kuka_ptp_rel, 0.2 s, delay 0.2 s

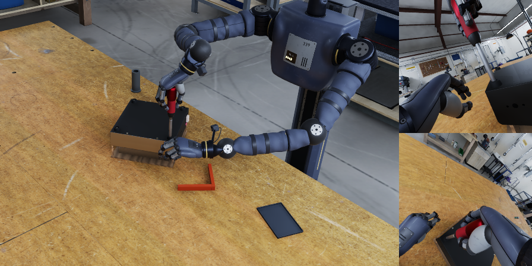R joints 81 29 -70 88 47 -103 82, 635 -169 256, -4 2 -100, 83 -56 -5, 22, tips 15 28 124, 23 64 124, 7 65 124, -10 43 56, -22 42 51. L joints 49 3 -61 52 11 4 46, 704 -127 99, 44 -62 -65, -62 32 -72, 9, tips 15 -35 124, 23 -59 125, 6 -59 125, -10 -40 66, -21 -39 59. Torso joints 676. Base. Camera 1729 898 1152, -64 -54 -55, -68 73 6

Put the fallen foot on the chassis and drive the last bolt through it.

R: PTP_REL {A1 -0.23, A2 -0.04, A3 -0.09, A4 -0.08, A5 -0.16, A6 0.21, A7 0.06}
R: GRIP(6.0)
R: SET_thumb({thumb_x 0.1, thumb_y 2.2, thumb_z -1.0})
R: SET_index({index_x 0.0, index_y -2.1, index_z -1.0})
R: SET_middle({middle_x -0.3, middle_y -2.1, middle_z -1.0})
L: PTP_REL {A1 0.05, A2 -0.03, A3 -0.05, A4 -0.13, A5 0.02, A6 0.07, A7 0.04}
L: GRIP(9.6)
